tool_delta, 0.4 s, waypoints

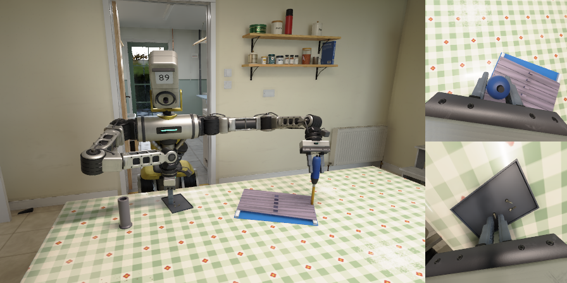R -187 538 1040, 0 100 0, 13 0 -99, 11. L 422 380 993, -3 86 -50, -100 0 6, 34. Base. Camera 554, 0 25 97, 100 0 0

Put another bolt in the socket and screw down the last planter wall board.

R500499501500500500489 L503500495501500500466 B500500500
